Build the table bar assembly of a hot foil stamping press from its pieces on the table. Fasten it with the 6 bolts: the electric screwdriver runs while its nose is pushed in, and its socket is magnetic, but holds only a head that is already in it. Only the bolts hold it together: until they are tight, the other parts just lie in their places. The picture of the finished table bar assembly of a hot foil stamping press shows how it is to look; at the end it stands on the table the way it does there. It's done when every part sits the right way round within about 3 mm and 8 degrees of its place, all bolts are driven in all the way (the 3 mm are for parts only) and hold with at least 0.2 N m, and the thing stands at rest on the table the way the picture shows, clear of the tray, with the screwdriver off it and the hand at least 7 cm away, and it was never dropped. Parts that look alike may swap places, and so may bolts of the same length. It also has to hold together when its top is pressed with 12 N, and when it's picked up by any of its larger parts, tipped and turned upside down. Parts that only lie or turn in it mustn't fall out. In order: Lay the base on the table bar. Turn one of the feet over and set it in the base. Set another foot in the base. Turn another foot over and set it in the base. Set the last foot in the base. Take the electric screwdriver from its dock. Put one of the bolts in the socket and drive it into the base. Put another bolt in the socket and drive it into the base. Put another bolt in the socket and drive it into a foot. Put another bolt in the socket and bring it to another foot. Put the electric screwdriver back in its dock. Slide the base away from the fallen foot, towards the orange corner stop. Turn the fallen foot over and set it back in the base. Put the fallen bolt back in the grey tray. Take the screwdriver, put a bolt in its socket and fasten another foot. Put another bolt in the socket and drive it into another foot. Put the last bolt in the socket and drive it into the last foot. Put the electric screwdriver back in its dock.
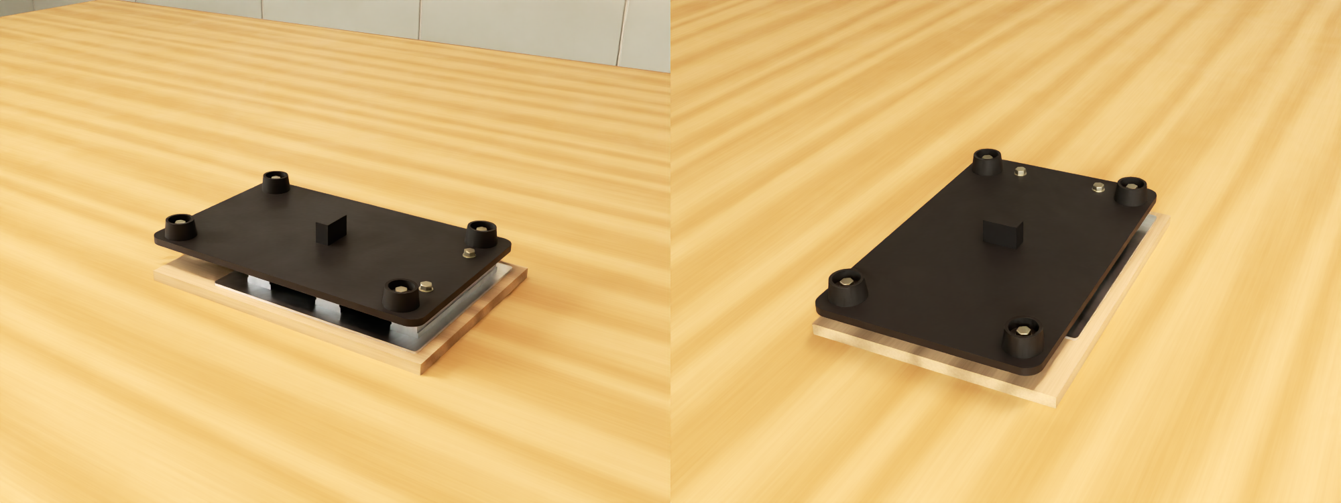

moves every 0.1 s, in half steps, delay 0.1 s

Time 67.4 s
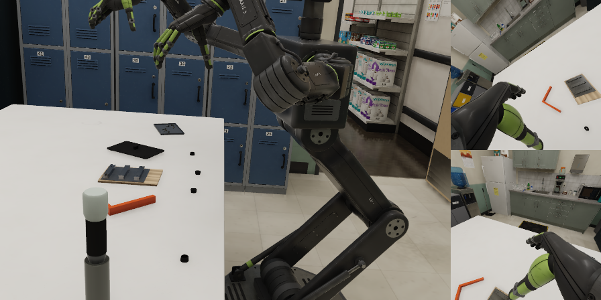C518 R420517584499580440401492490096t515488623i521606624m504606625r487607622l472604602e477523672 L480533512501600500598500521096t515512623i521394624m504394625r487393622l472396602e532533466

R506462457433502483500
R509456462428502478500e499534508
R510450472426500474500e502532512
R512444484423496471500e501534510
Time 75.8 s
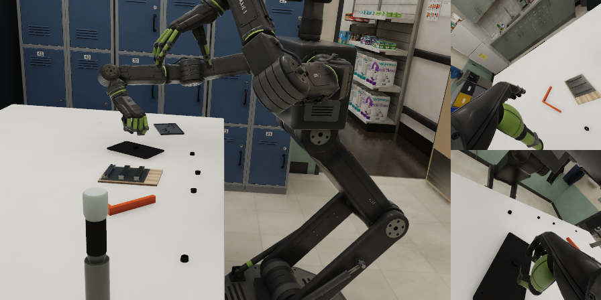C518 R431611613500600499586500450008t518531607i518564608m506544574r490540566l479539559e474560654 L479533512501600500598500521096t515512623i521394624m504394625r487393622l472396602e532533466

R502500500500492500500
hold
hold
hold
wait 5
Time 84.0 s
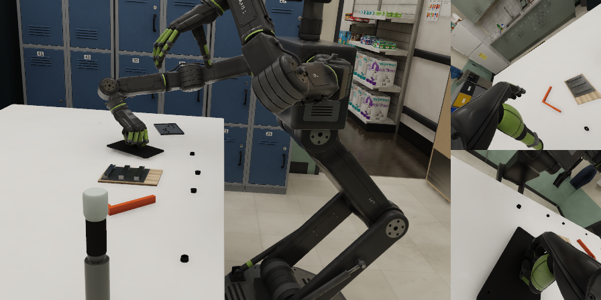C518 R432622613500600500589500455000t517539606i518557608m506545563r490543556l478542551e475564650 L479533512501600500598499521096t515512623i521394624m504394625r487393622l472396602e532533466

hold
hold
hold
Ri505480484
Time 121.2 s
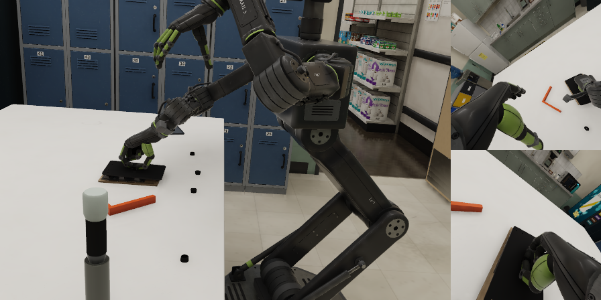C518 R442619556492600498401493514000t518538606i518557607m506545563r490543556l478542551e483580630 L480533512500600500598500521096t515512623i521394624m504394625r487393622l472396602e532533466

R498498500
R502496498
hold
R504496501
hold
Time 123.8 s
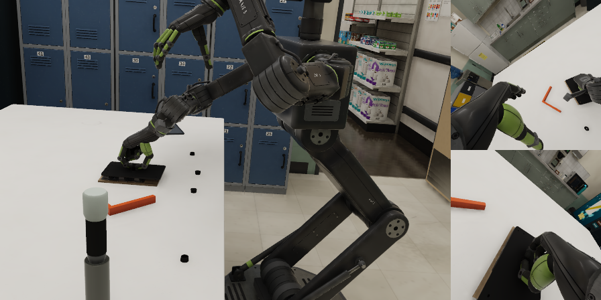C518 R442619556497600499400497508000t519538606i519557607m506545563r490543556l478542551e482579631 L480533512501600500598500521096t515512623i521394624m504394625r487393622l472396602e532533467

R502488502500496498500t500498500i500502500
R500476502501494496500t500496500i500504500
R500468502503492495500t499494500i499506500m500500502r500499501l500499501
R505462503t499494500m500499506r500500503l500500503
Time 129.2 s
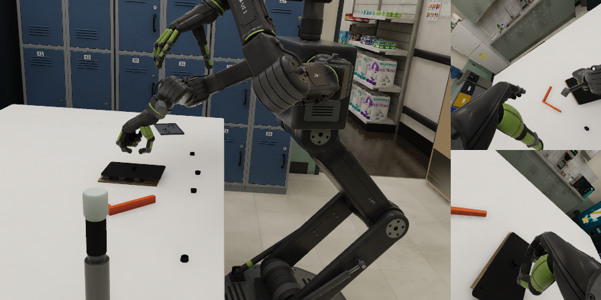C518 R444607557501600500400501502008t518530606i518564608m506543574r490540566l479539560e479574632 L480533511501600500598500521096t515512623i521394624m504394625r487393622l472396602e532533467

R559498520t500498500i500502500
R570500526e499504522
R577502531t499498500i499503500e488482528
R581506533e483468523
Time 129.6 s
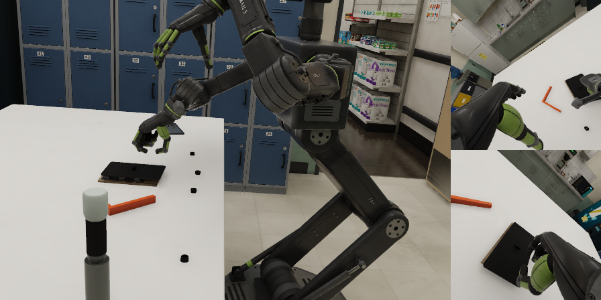C518 R456608561501600500400501502011t518528606i518566608m506543574r490540566l479539560e480576635 L480533511501600500598500521096t515512623i521394624m504394625r487393622l472396602e532533467

R583512531t500498500i500502500e484468514
R581516529t500499500e487472506
R576518525e492478497
R566516521e493482491
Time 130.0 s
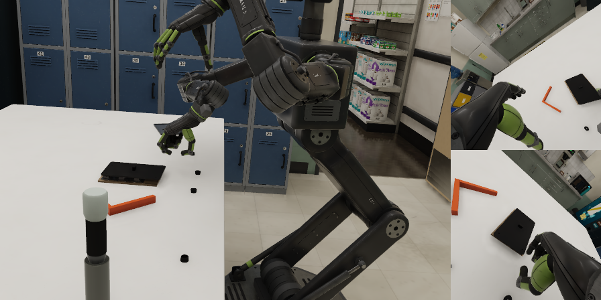C518 R476611567500600500400500502015t517526606i517568608m506543574r490540566l479539560e476569639 L480533512501600500598500521096t515512623i521394624m504394625r487393622l472396602e532533466

R555512516e494484487
R542508512e494482485
R529506508e494480485
R515502506
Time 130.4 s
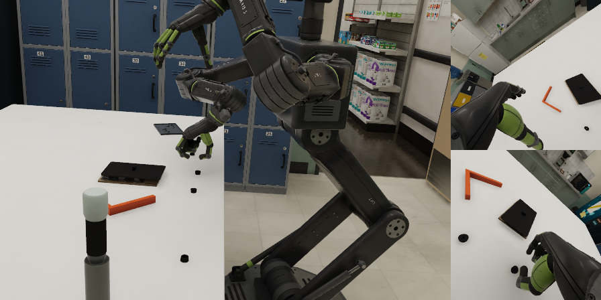C518 R486614570501600500400501502015t517526606i517568608m506543574r490540566l479539560e475566637 L480533511501600500598500521096t515512623i521394624m504394625r487393622l472396602e532533466

R505498503500500500500
hold
hold
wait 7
R502500500506494501500e495482491
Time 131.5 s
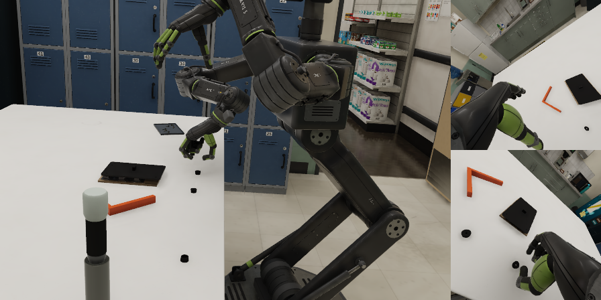C518 R488614571501600500400501502015t517526606i517568608m506543574r490540566l479539560e475565636 L480533512501600500598500521096t515512623i521394624m504394625r487393622l472396602e532533467

R502502500514486500500e491462479
R502504500520480501500e488444469
R502506502527474502500e491444463
R502508502533468505500
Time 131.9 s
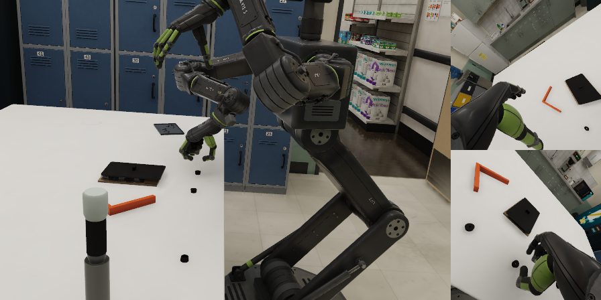C518 R488615571500600510400500493015t517526606i517568608m506543574r490540566l479539560e473558632 L480533511501600500598500521096t515512623i521394624m504394625r487393622l472396602e532533466

R502510502536464509500
R500512500536464511500
R500512498536464513500
R502512498535464515500e513508464
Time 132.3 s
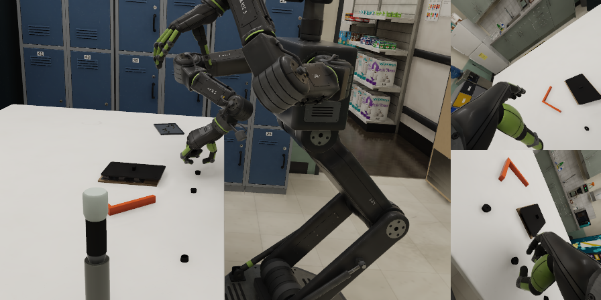C518 R487618572489593534405500468015t517526606i517568608m506543574r490540566l479539560e473551623 L480533511500600500598500521096t515512623i521394624m504394625r487393622l472396602e532534467

R502512500533464518500e515530476
R502510502529466518500e514536482
R504510501523470519500e512536486
R504510501516476516500e510526488
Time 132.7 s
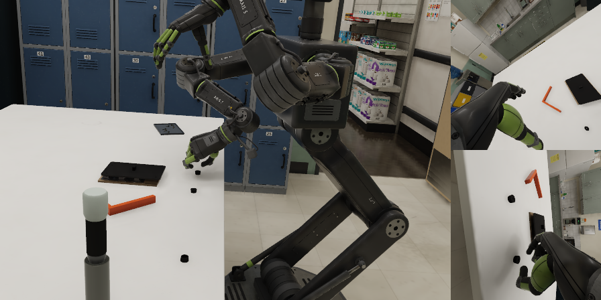C518 R486620572466579551418501443015t517526606i517568608m506543574r490540566l479539560e476555616 L480533511501600500598500521096t515512623i521394624m504394625r487393622l472396602e532533467

R502510502512484510500
R502514502507492505500e507516495
R502520502t500504500i500496500
R501516504t500502499i500498499
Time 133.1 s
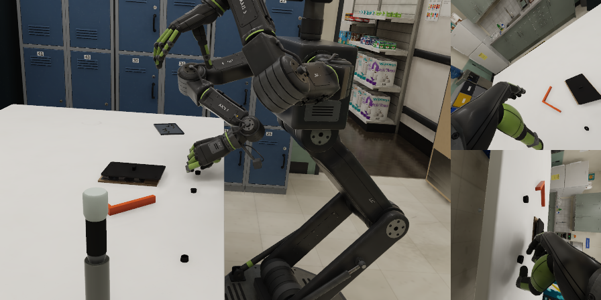C518 R486622571453571553426501433015t517526606i517568608m506543574r490540566l479539560e478560614 L480533511501600500598500521096t515512623i521394624m504394625r487393622l472396602e532533467

Rt500504499i500496499m500500497r500500498l500501498
Rt501504498i501496498r500500497l501500497
Rm500500497r500500497l501501497
Rt500503499m500500497r500500497l501501497
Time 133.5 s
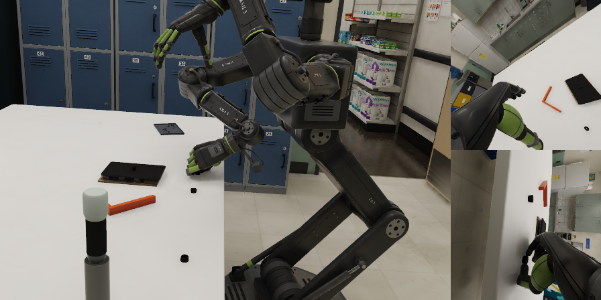C518 R486625572453571553426501433008t517531605i518564607m506543572r490540564l479539558e479561614 L480533512501600500598500521096t515512623i521394624m504394625r487393622l472396602e532533467

Rt500502500i500498500m500500497r500500497
Rm500500497r500500497l500500498
Rt500502500i500497500m500500497r500500497l500500498
Rt500503499i500497499m500500497l500500498
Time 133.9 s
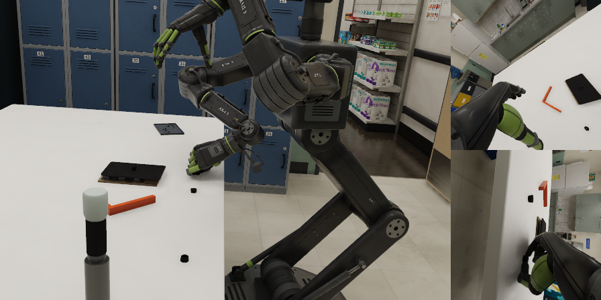C518 R486625572453571553426501433005t518533605i518562606m506543568r490540560l479540554e478561615 L480533511501600500598500521096t515512623i521394624m504394625r487393622l472396602e532533467

Ri500496499m500500497r500501497l500501498
Rt500504499
Rm500501498l500501499
Rr500501499l500501499
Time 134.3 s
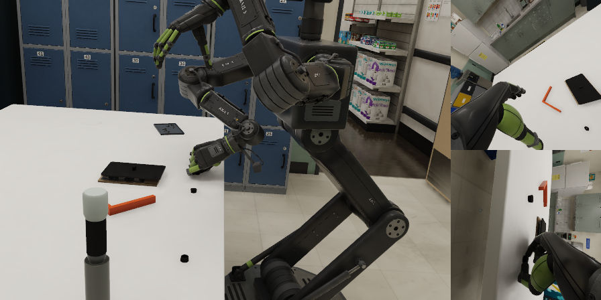C518 R486625572453571553426501433004t518533605i518561607m506544564r490541557l479541552e478561615 L480533511501600500598500521096t515512623i521394624m504394625r487393622l472396602e532533467

R502496502498500498500i501496499m500501499e499510508
R500494502491500493500r499502499
R499492504484500486500e488506540
R499488504477500479500t501504498
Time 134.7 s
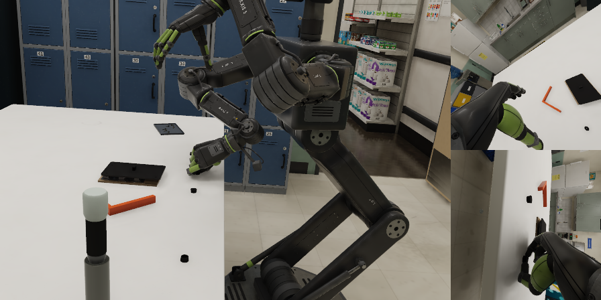C518 R486624571456575549426500433005t517533606i518561607m506545563r490543556l478542551e477563620 L480533511500600500598500521096t515512623i521394624m504394625r487393622l472396602e532533467

R501490504472500474500
R501492504467500470500
R499496504465500469500t500504499e493510594
R499498504465500467500
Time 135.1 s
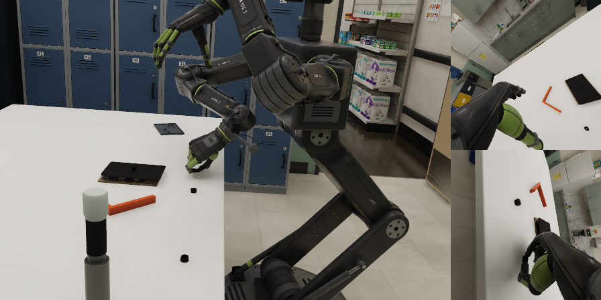C518 R487623571470589534426501433005t518533605i518561607m506545563r490543556l478542551e474563632 L480533512500600500598500521096t515512623i521394624m504394625r487393622l472396602e532533467

R499498504465500467500
R501498504463500467500
R501498504463500467500
R501500506463500467500
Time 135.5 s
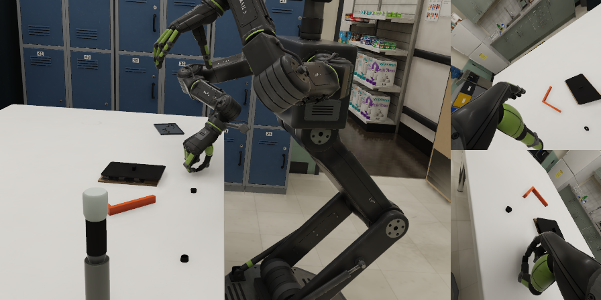C518 R487623571494600508426501433005t518533606i518561607m506545563r490543556l478542551e476565653 L480533512501600500598500521096t515512623i521394624m504394625r487393622l472396602e532533466

R501500504465500467500
R501502504465500467500e527502573
R501506504465500469500
R501508504468500472500
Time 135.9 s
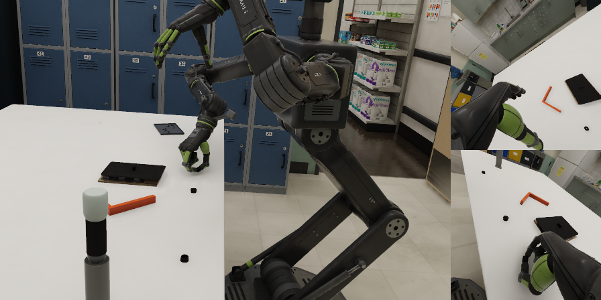C518 R488624570519596481426501433005t518533606i518561607m506545563r490543556l478542551e481566671 L480533512501600500598500521096t515512623i521394624m504394625r487393622l472396602e532533466

R500508502475500477500
R500508500481500482500
R500506500486502488500
R500504502
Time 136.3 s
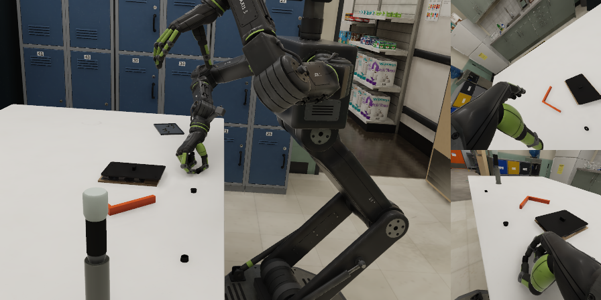C518 R489625569535586463426501433005t518533606i518561607m506545563r490543556l478542551e486568679 L480533512501600500598500521096t515512623i521394624m504394625r487393622l472396602e532533466

R502500502498500498500t501503499i500497499
Rt500501500i500499500
Rt500498500i500502500
Rt500497501i500503500
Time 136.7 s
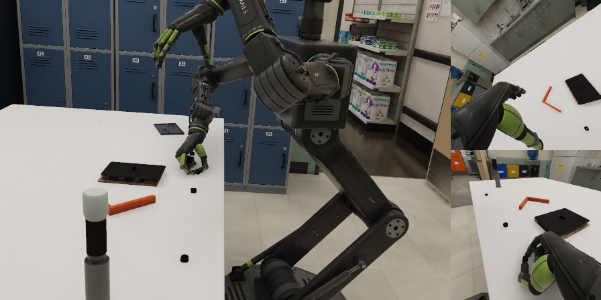C518 R489626570537584460426501433005t518533606i518562608m506545563r490543556l478542551e487568680 L480533512501600500598500521096t515512623i521394624m504394625r487393622l472396602e532533466

hold
Rt500499500
Rt499495501i499504500m500499504r500498504l501498502
Rt499494500m500498507r500499503l501497503
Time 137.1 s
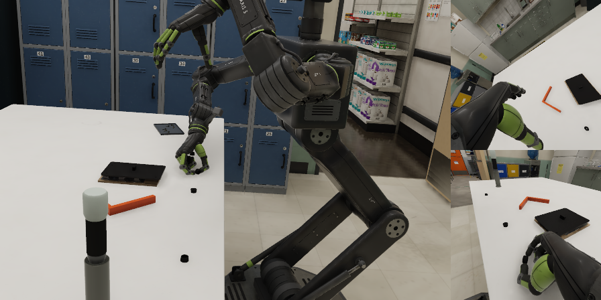C518 R489626570537584460426501433009t518531606i518564608m506545563r490543556l478542551e487568680 L480533512501600500598500521096t515512623i521394624m504394625r487393622l472396602e532533466

Rt499495501m500498507r500498507l501498506
Rt500497500m500500506l500499505
Rm500501504r500500504
Rm500501503r500500502l500500502
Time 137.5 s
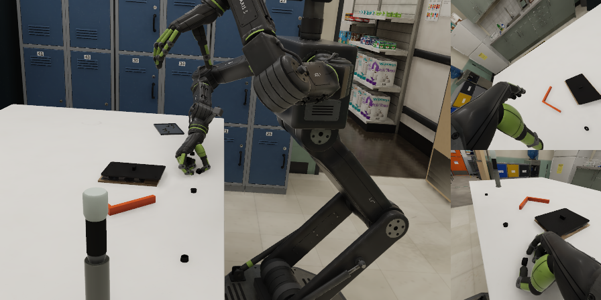C518 R489626569537584460426501433015t517525607i517568608m506543572r490540563l479539557e487568680 L480533512501600500598500521096t515512623i521394624m504394625r487393622l472396602e532533466

Rr500500502l500500502
Rt500501500
hold
Rr500500501
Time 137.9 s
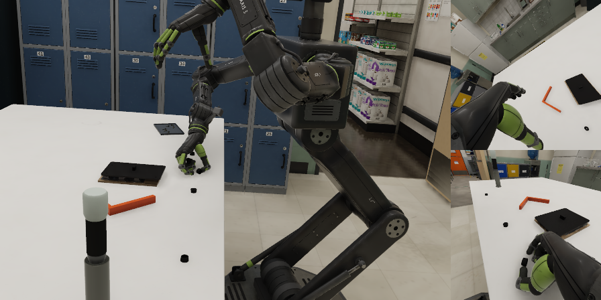C518 R489626569537584460426501433016t517525607i517568608m506544574r490540565l478539559e487568680 L480533512501600500598500521096t515512623i521394624m504394625r487393622l472396602e532533466

hold
hold
hold
Rr501500501
R502498500503500504500
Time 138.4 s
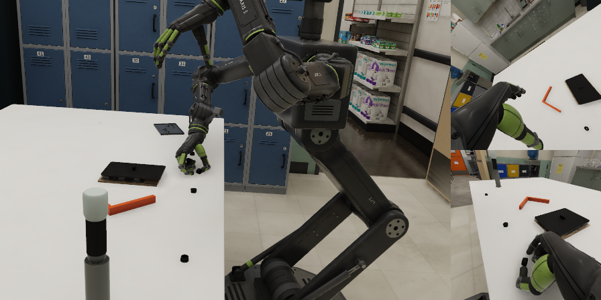C518 R489626569537584460426501433016t517525607i517568608m506544574r490540566l478539559e487569680 L480533512501600500598500521096t515512623i521394624m504394625r487393622l472396602e532533466

R502498502509500509500
R504496501516500516500
R504494499523500523500r499500499e479494467
R506492497528500526500
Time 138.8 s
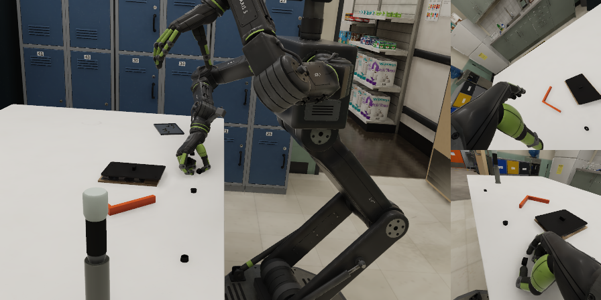C518 R489626570529590468426501433015t517526606i517568608m506544574r491540567l479539559e484568676 L480533512501600500598500521096t515512623i521394624m504394625r487393622l472396602e532533466

R504494497533500530500
R504496499537500533500
R504496499537500533500
R506496499535500533500e475492411
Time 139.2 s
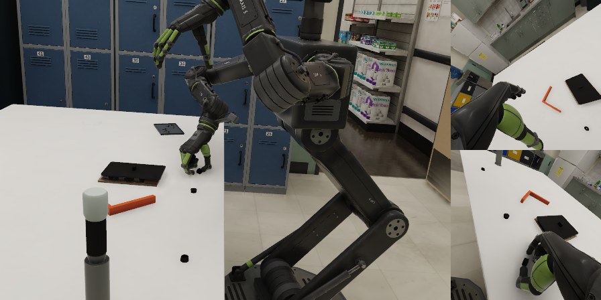C518 R488625570511599489425501433015t517526607i517568608m506544574r490540566l478539559e480568666 L480533512501600500598500521096t515512623i521394624m504394625r487393622l472396602e532533466

R504496499537500533500
R504496499537500533500
R506498501537500533500
R506500501537500533500
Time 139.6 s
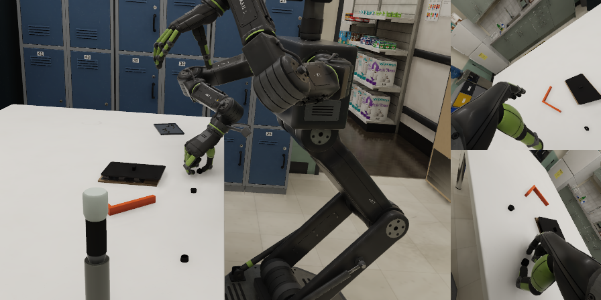C518 R488625571486598517425501434015t517526607i517568608m506544574r490540566l478539559e475567646 L480533511501600500598500521096t515512623i521394624m504394625r487393622l472396602e532533466

R506500499535500533500
R504500499533500532500e514498413
R506500501530500528500
R506500501525500523500e512480430
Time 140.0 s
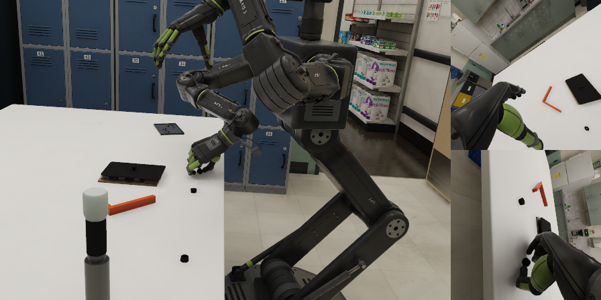C518 R488625572464584541425501434015t517526607i517568608m506544574r490540566l478539559e477567626 L480533511501600500598500521096t515512623i521394624m504394625r487393622l472396602e532533467

R506502501518500516500e509460434
R500500502512500510500t500501500i500499500e505460451
Rt500503499i500497499m500500499r500500499l501500499
Rt501505498i501495498m500500497r500500497l501500497
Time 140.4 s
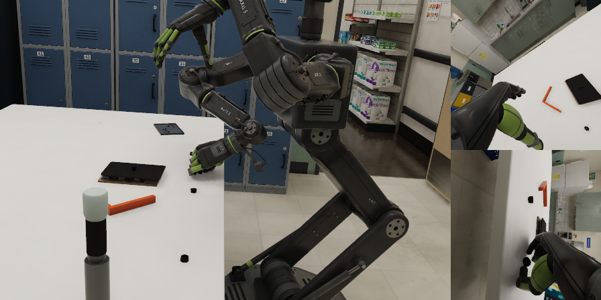C518 R488625572454571553425501434015t517526606i517568608m506544574r490540566l478539559e479561613 L480533511501600500598500521096t515512623i521394624m504394625r487393622l472396602e532533467

hold
Rt500503499m500500497r500500497l501500497
Rt500502500i500498500m500500497r500500497l501501497
Rt500502500m500500497r500500497
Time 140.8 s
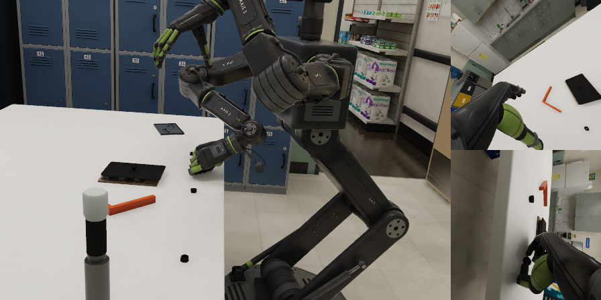C518 R488625572454571553425501434008t518531605i518563606m506544571r490540563l479539556e479560613 L479533512501600500598500521096t515512623i521394624m504394625r487393622l472396602e532533467

Rt500502500i500498500m500500497r500500497l500500498
Rt500503500i500498500m500500497r500501497l500500498
Ri500497500m500500497
Rt500503500m500500497r500501498l500501498
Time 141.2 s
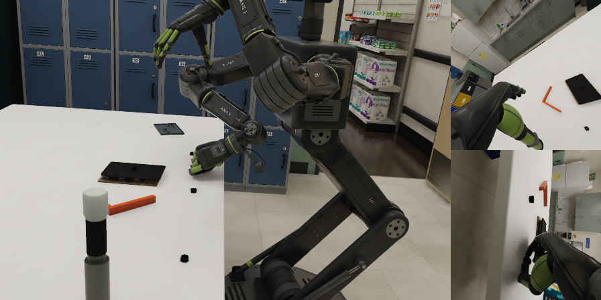C518 R488625572454571553425501434005t518533605i518562606m507544567r490540559l479540553e479560613 L480533511501600500598500521096t515512623i521394624m504394625r487393622l472396602e532533467

Ri501496499m500501498r500501498
Rt501504499m500501498l500501499
Rr500501499l500501499
Rr500501499
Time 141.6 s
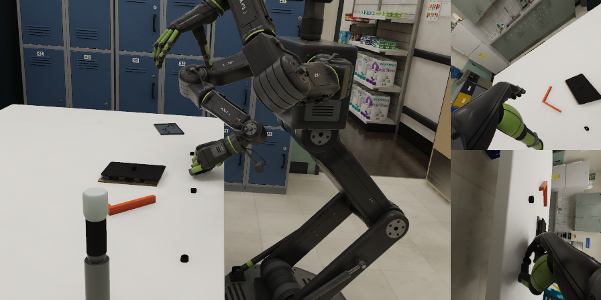C518 R488624572454571553425501434005t517533606i518561607m507545563r490541557l479541551e479560613 L480533511501600500598500521096t515512623i521394624m504394625r487393622l472396602e532533467

Ri500496499r499501499l500501500
Rr499501499
hold
R500496502495500497500
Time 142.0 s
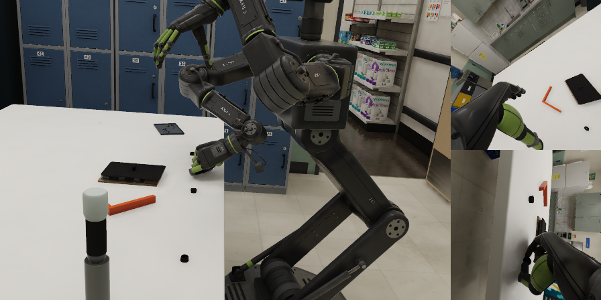C518 R488624572454571553425501434004t518533606i518561607m507545563r490543556l478542551e479560613 L480533511501600500598500521096t515512623i521394624m504394625r487393622l472396602e532533467

R500492502488500490500e491512536
R500490502479500483500
R501490504475500477500
R499490504470500472500
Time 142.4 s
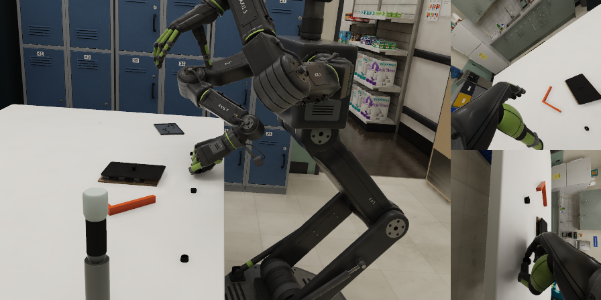C518 R488624572459578547425501434004t518533606i518561607m507545563r490543556l478542551e477562619 L480533511501600500598500521096t515512623i521394624m504394625r487393622l472396602e532533467

R499492504465500469500
R499494504463500467500
R499498504463500467500
R498500502463500467500t500504498
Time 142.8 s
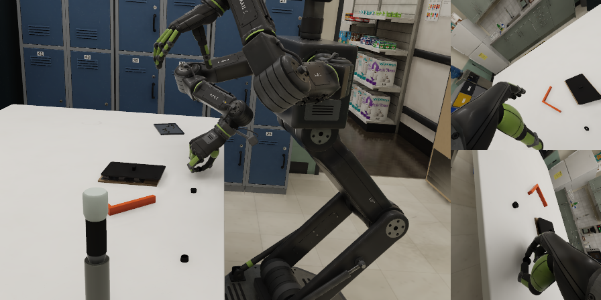C518 R489623571479595525425501433004t518533606i518561607m507545563r489543556l478542551e474561638 L480533512501600500598500521096t515512623i521394624m504394625r487393622l472396602e532533466

R498500502463500467500t500505498i501496498
R499500504465500467500e515502593
R499500504465500467500
R499502504463500469500
